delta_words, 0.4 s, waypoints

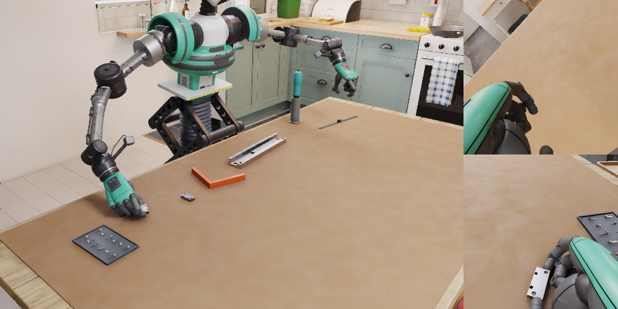R -244 660 1075, 52 84 16, 30 0 -95, 23, tips 16 20 107, 16 73 108, 6 43 75, -10 40 66, -21 39 60. L 473 516 1770, 0 100 0, -56 0 83, 29, tips 16 -17 107, 16 -77 108, 7 -44 74, -10 -40 66, -21 -39 60. Base. Camera 658, 0 41 91, 100 -1 0

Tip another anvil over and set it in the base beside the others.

R right 0 close 16t500506499i501492498m500500497r500500497l500500497 L right 0 open 1t500500500i500501500m500500500r500500500l500500500 B500500500
